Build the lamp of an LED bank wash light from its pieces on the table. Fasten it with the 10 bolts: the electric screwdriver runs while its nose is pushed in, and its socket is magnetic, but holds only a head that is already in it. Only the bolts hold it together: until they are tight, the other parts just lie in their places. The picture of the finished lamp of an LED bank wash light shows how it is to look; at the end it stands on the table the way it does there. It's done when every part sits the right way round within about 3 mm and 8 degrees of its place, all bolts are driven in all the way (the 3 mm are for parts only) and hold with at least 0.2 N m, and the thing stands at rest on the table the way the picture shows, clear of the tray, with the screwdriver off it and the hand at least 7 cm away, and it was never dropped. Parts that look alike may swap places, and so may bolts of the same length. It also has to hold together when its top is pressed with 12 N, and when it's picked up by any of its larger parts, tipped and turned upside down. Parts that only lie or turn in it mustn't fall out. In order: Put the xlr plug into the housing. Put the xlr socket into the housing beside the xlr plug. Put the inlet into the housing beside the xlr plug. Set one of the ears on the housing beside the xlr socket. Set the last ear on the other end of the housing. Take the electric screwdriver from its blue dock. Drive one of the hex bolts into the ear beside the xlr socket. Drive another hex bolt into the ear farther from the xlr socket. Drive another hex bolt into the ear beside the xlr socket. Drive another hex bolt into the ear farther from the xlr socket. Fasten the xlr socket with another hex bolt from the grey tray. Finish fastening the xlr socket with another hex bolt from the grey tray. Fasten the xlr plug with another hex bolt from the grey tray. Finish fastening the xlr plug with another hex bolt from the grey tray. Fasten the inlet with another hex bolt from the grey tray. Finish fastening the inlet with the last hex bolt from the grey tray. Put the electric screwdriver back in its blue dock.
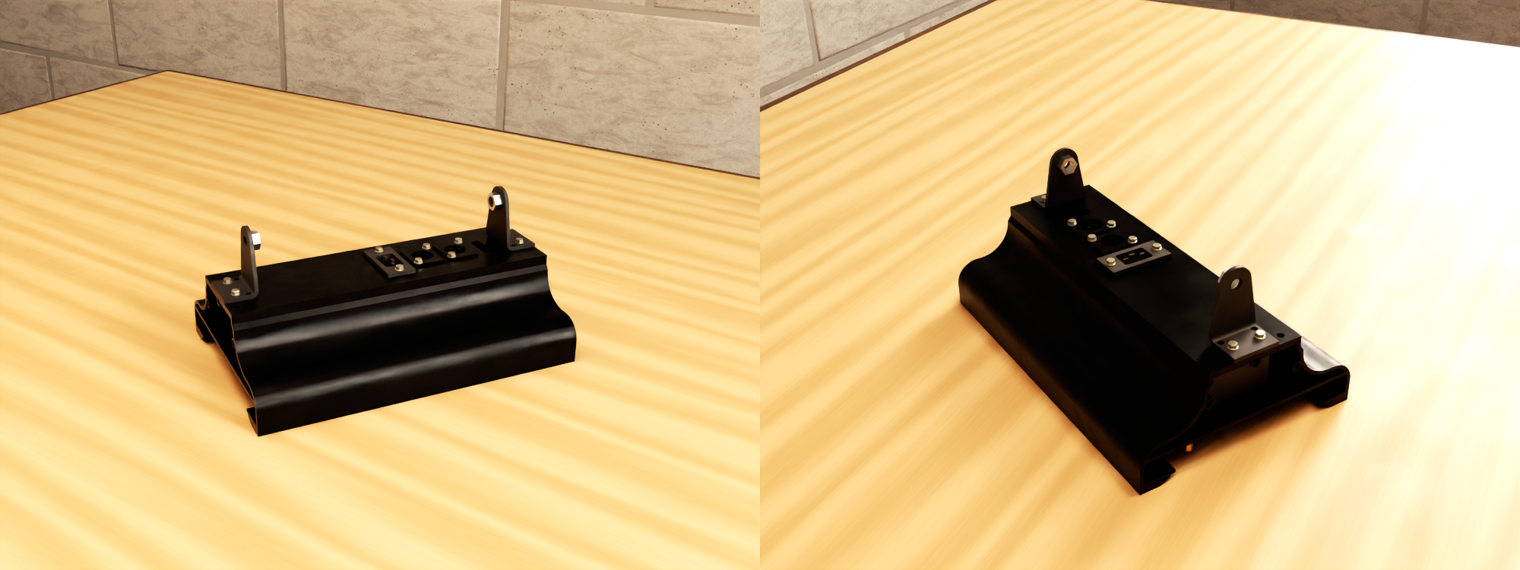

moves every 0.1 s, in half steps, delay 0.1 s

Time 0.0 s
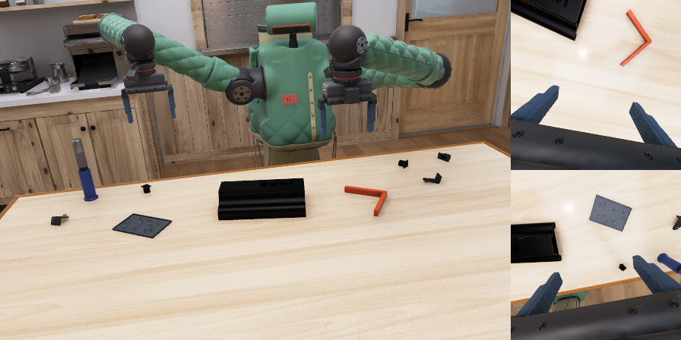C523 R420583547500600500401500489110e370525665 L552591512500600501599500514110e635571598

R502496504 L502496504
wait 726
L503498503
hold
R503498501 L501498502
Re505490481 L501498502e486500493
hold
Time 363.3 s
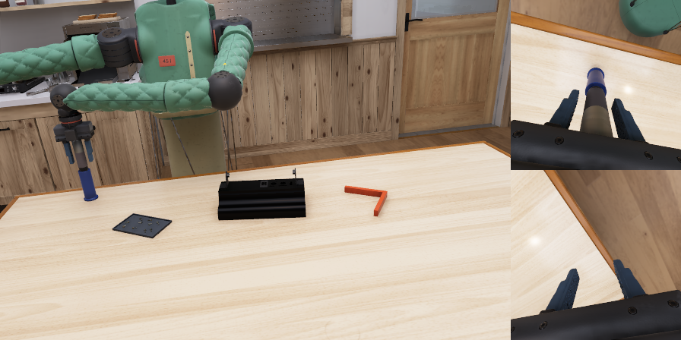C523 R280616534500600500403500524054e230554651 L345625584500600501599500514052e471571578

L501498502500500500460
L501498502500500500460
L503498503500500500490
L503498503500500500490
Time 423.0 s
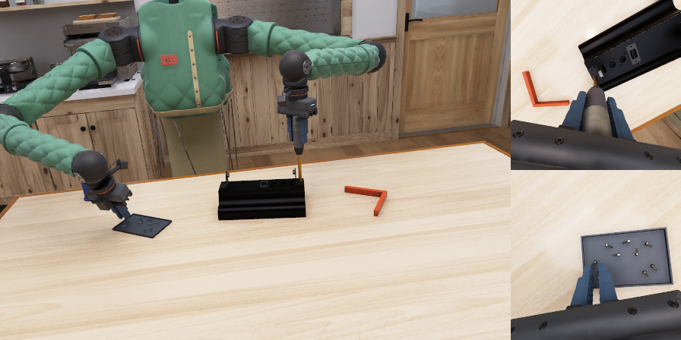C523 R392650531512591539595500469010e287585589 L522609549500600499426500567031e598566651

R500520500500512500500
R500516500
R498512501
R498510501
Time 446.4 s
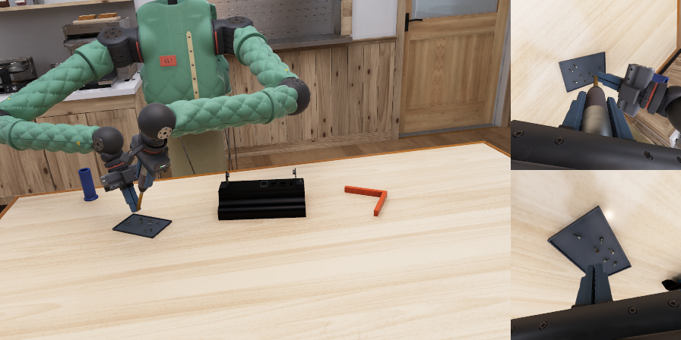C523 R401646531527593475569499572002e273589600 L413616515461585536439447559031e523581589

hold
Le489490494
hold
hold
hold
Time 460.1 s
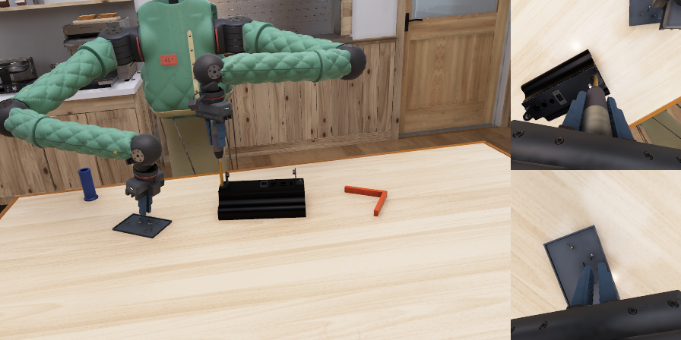C523 R404651536478597513553500585009e302579578 L463606547499600498426500567031e571562615

L499498498
L502498499500500500500
L501498502
L502498504
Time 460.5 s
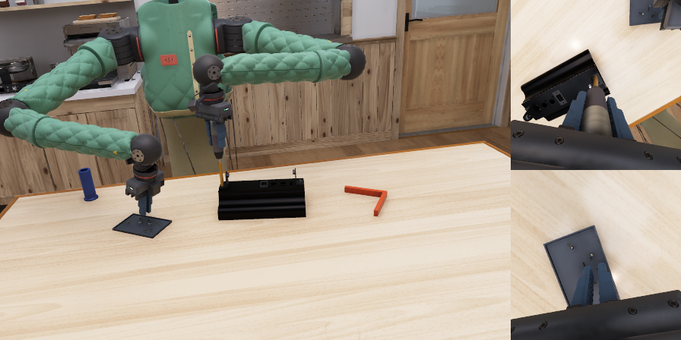C523 R404651536478597513553500585009e302579578 L463607547499600500426499567031e571562614

hold
hold
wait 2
Le485552495
hold
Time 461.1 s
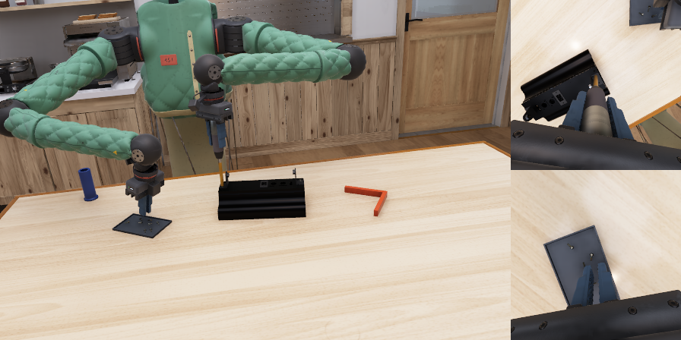C523 R404651536478597513553500585009e302579578 L463607547498600499426499567031e571562614

hold
hold
R499498503 L499500503
L499506503
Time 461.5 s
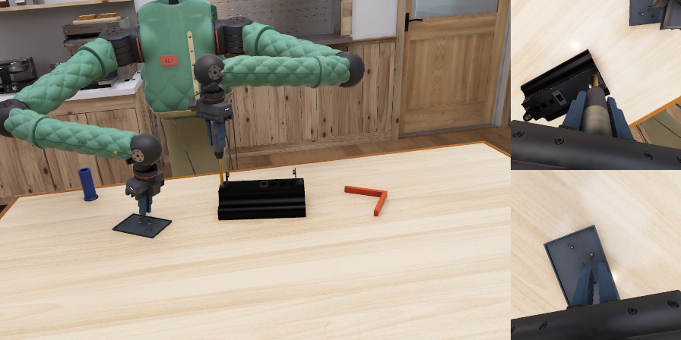C523 R404651536478597513553500585009e302579578 L463607547498600499426499567031e570568615

L499510503
L501508502
L501506502
hold
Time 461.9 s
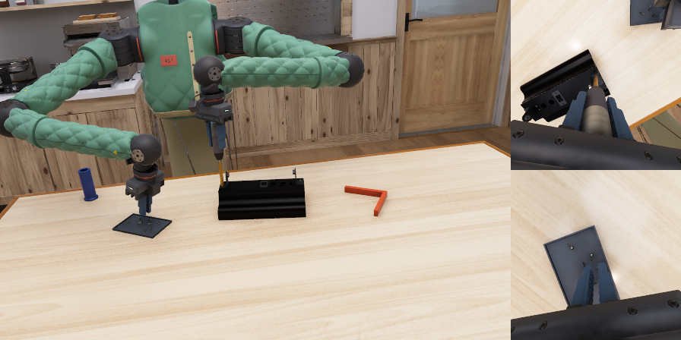C523 R404651536478597513553500585009e302579578 L463608547499600499426500567031e570569615

hold
hold
hold
hold
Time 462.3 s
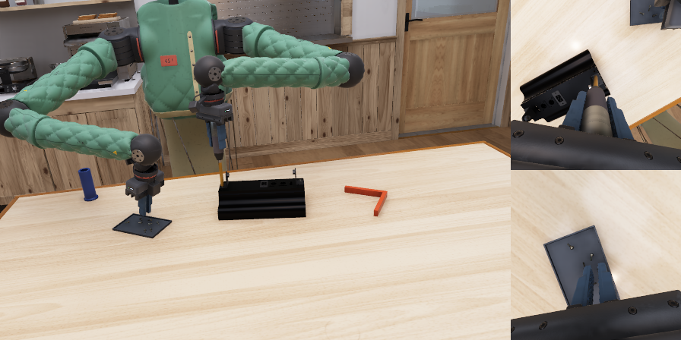C523 R404651536478597513553500585009e302579578 L463608547498600499426500567031e570569615

hold
Le490518498
L499506503
hold
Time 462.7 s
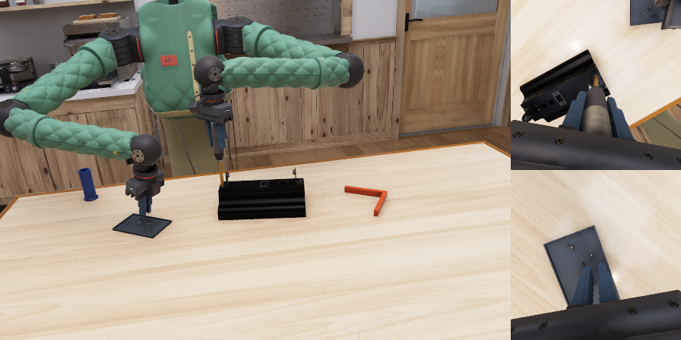C523 R404651536478597514553500585009e302579578 L463608547499600499426500567031e570570615

hold
L501504502
hold
hold
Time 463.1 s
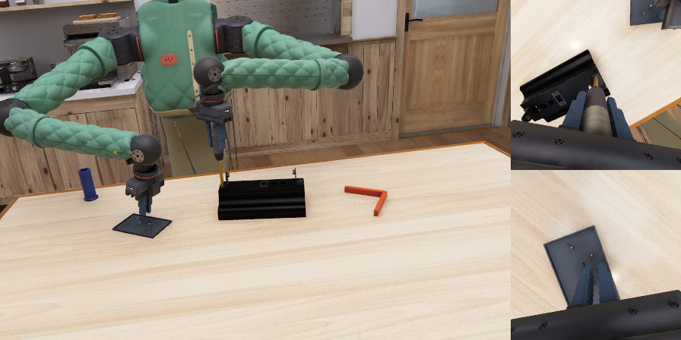C523 R404651536478597513553500585009e302579578 L463608547499600499426500567031e570570615

hold
L499506503
hold
hold
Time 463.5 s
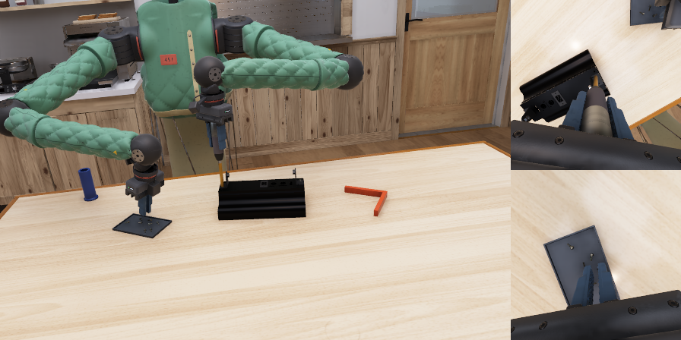C523 R404651536478597513553500585009e302579578 L463608547499600499426500567031e570571615

hold
hold
hold
L501506502
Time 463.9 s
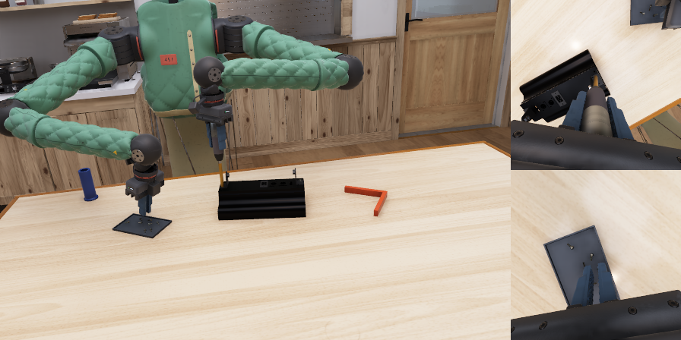C523 R404651536478597513553500585009e302579578 L463608547499600499426500567031e570571615

hold
hold
hold
hold
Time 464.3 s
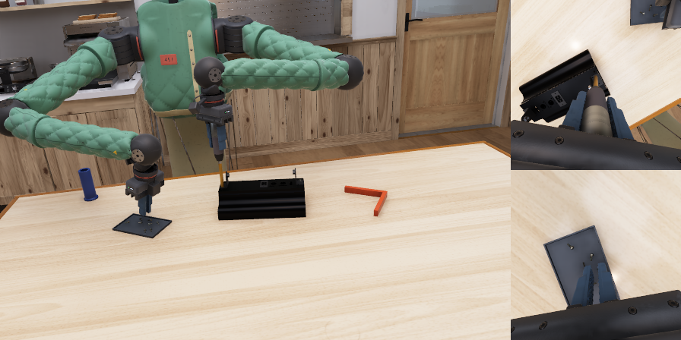C523 R404651536478597513553500585009e302579578 L463608547498600499426499567031e570571615

hold
hold
L499506503
hold
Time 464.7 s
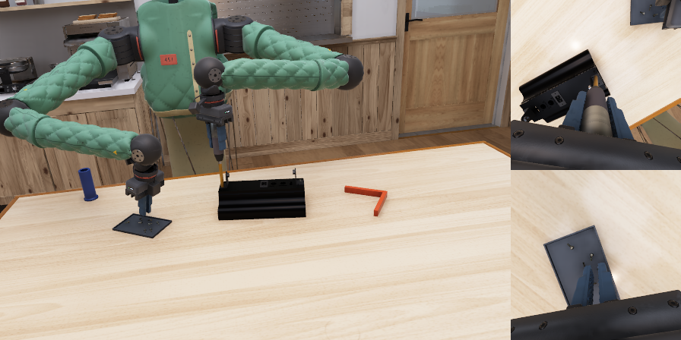C523 R404651536478597513553500585009e302579578 L463609547498600499426499567031e570571615

hold
hold
hold
hold
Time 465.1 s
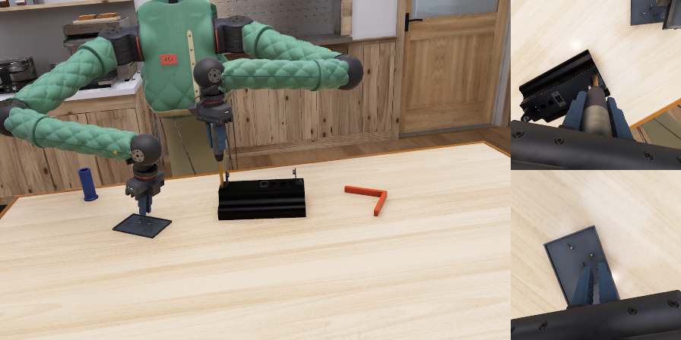C523 R404651536478597513553500585009e302579578 L463609547499600499426500567031e569571615

hold
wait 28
R501498502500500500503
R501496502499508503503
R499496503497518503503
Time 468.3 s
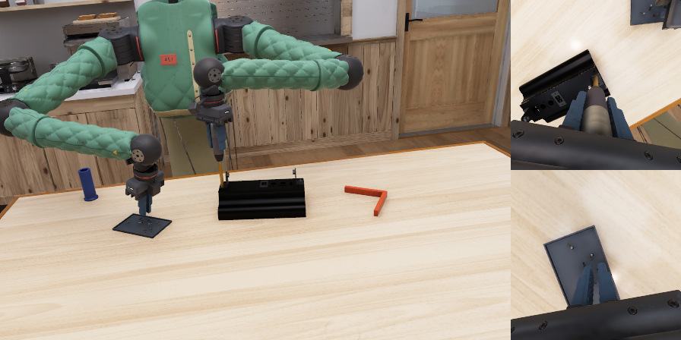C523 R404651536478597514553500585009e302579578 L463609547499600499426500567031e569571615

R499494503492532506503
R499492503486548508503
R500492500484558509497
R500492500485564511500
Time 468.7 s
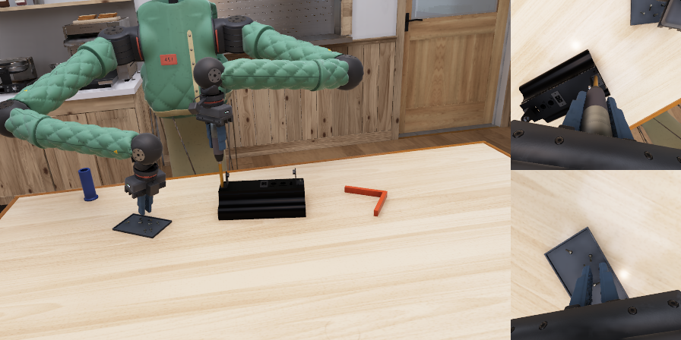C523 R404650536477597513571507570012e302580578 L463609547499600499426500567031e570571615

R500492500483564511500e513508495
R501492502482562510500
R501490502481564510500
R501490502482562510500
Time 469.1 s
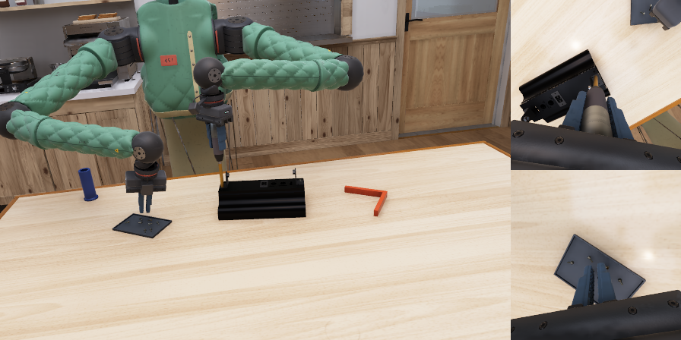C523 R405649536476596512594520526008e303581578 L463609547499600499426500567031e569571615

R501492502482564510500
R498494501481564510500
R498494501481562510500e513498495
R501492502482562510500e512474486
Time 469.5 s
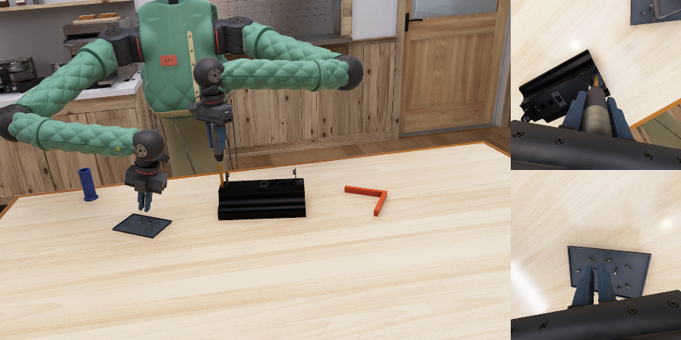C523 R405648536474596511593528476008e303584579 L463609547499600499426500567031e569571615

R501492502482562508500
R500492500480564509500e511504495
R498494501480564509500e511498495
R499492503480562509500e512476488
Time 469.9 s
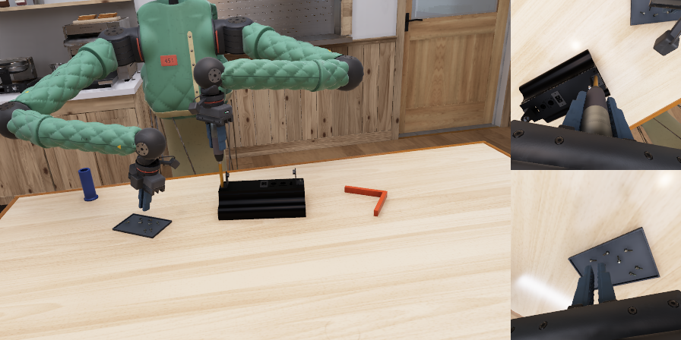C523 R406647536472596510568527432008e304581577 L463609547499600499426500567031e569571615

R499492503480562509500
R500490500480562509500
R499494503480564509500e512510497 L501506502
R500492500479564507500e513482490
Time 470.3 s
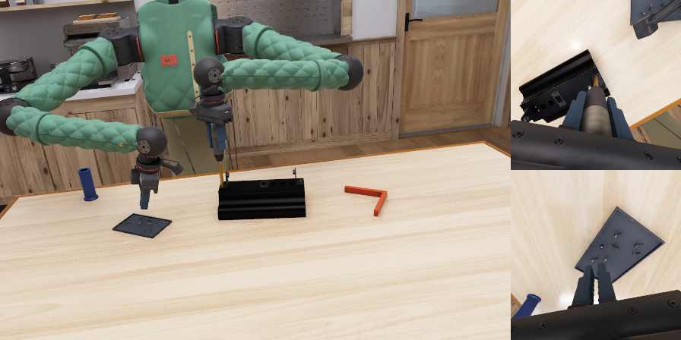C523 R406646535470595508527517405008e304578577 L463609547499600499426500567031e570571615

R500494500479562507500e512476488
R501496502477562508500
R502500504477562508500
R501502502479562507500e513516499
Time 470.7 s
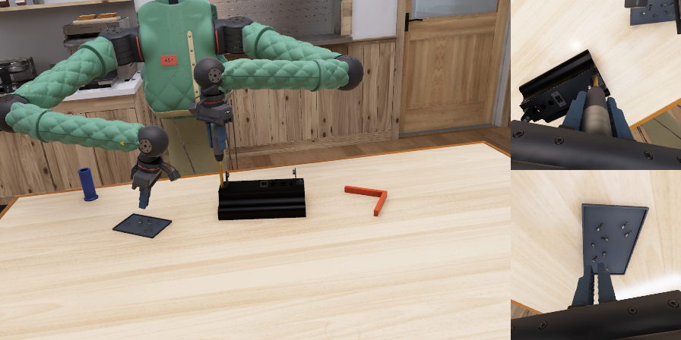C523 R406645534469595507478500402008e305575575 L463609547499600499426499567031e570571615

R500502500479562507500e514490492
R498502501477560508500e513480490
R499502503476562506500
R499502503476562506500
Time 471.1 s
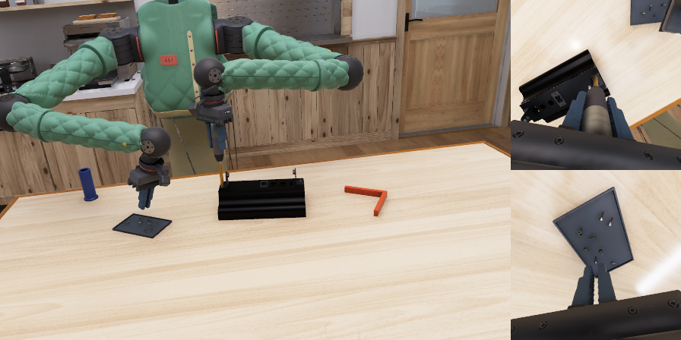C523 R406646534467594506436482425008e306574575 L463609547499600499426499567031e570571615

R498504501476562506500e513518499
R498502501476560506500e513504495
R499502503474562506500e513484490
R501502502474562506500
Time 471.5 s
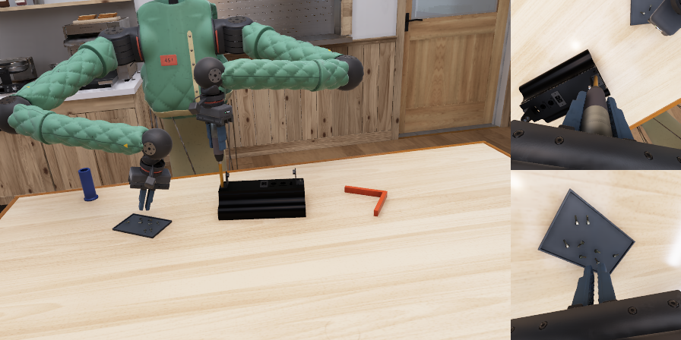C523 R405647533465594506411469467008e307576575 L463609547499600499426499567031e570571615

R501502502476562506500e514508496
R502504504476562504500
R501502502474562505500e512508497
R499504503474560505500e516484491
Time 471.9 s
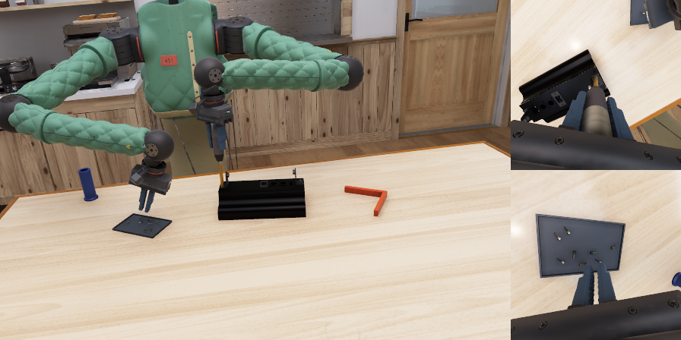C523 R404648534463593505409463517008e308575574 L463609547498600499426499567031e570571615

R500502500474562505500
R500502500474562505500e512510497
R499504503474560505500
R499502503474560505500
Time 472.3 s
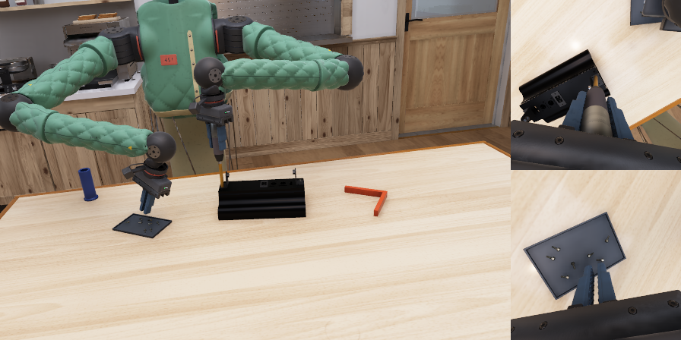C523 R404649534462592504430468563008e309574574 L463609547498600499426499567031e570571615

R499504503473560503500
R498502501471560504500e510520502 L499504503
R498502501471560504500
R501502502473558503500
